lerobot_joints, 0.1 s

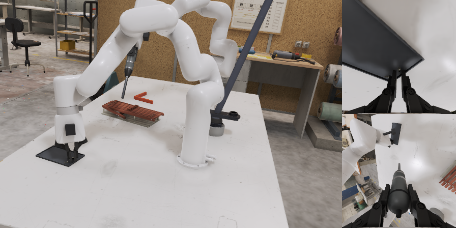R joints 57 -2 -13 111 40 50 19, 397 127 354, -6 65 -76, 7 -76 -65, 35. L joints 24 28 -43 125 11 42 -83, 480 504 32, -18 15 -97, -84 -54 8, 10. Camera -16 1429 593, 15 -93 -35, -97 -20 10
{"right_j1.pos": 57.1, "right_j2.pos": -2.0, "right_j3.pos": -12.7, "right_j4.pos": 110.8, "right_j5.pos": 39.9, "right_j6.pos": 50.3, "right_j7.pos": 18.7, "right_grip.pos": 40, "left_j1.pos": 24.0, "left_j2.pos": 28.2, "left_j3.pos": -42.8, "left_j4.pos": 124.8, "left_j5.pos": 11.1, "left_j6.pos": 42.3, "left_j7.pos": -83.2, "left_grip.pos": 11}

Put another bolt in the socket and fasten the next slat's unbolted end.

{"right_j1.pos": 57.1, "right_j2.pos": -2.1, "right_j3.pos": -12.7, "right_j4.pos": 110.8, "right_j5.pos": 40.2, "right_j6.pos": 50.3, "right_j7.pos": 18.5, "right_grip.pos": 22, "left_j1.pos": 24.0, "left_j2.pos": 28.3, "left_j3.pos": -42.7, "left_j4.pos": 124.8, "left_j5.pos": 11.2, "left_j6.pos": 42.1, "left_j7.pos": -83.2, "left_grip.pos": 5}
